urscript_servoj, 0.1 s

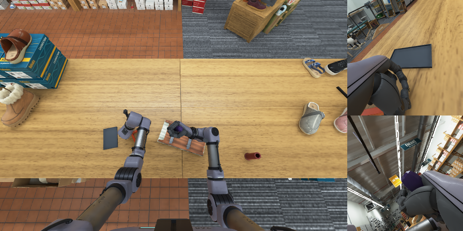R joints -2 -5 93 110 -87 -18, 343 34 1054, -52 83 18, 79 39 48, 0, tips 35 64 102, 21 39 66, 5 38 66, -11 34 62, -26 31 59. L joints 15 -6 58 -36 -92 145, 434 329 777, 19 10 -98, 69 -72 6, 0, tips 16 -39 107, 21 -51 109, 5 -44 66, -12 -42 58, -27 -39 53. Torso joints 558. Base. Head 0 69. Camera 216 0 1645, 36 0 -93, 0 -100 0
servoj([-0.0383, -0.0935, 1.6269, 1.9279, -1.5153, -0.3165]) # right
rq_move(255) # right
set_thumb([0.035, 0.064, 0.102]) # right
set_index([0.021, 0.039, 0.066]) # right
set_middle([0.005, 0.038, 0.066]) # right
set_ring([-0.011, 0.034, 0.062]) # right
set_little([-0.026, 0.031, 0.059]) # right
servoj([0.2642, -0.0988, 1.0167, -0.6228, -1.6129, 2.5280]) # left
rq_move(255) # left
set_thumb([0.016, -0.039, 0.107]) # left
set_index([0.021, -0.051, 0.109]) # left
set_middle([0.005, -0.044, 0.066]) # left
set_ring([-0.012, -0.042, 0.058]) # left
set_little([-0.027, -0.039, 0.053]) # left
set_torso([0.558])
set_base([0.000, 0.000, 0.0000])
set_head([-0.0004, 1.1999])

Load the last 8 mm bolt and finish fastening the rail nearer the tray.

servoj([-0.0368, -0.0950, 1.6291, 1.9234, -1.5159, -0.3174]) # right
set_thumb([0.035, 0.065, 0.102]) # right
set_index([0.019, 0.046, 0.059]) # right
set_middle([0.009, 0.047, 0.058]) # right
set_ring([-0.008, 0.042, 0.054]) # right
set_little([-0.025, 0.041, 0.047]) # right
servoj([0.2196, -0.0810, 1.1974, -0.4794, -1.6615, 2.3013]) # left
set_thumb([0.017, -0.041, 0.107]) # left
set_index([0.021, -0.048, 0.107]) # left
set_ring([-0.011, -0.042, 0.058]) # left
set_base([0.000, 0.000, 0.0001])
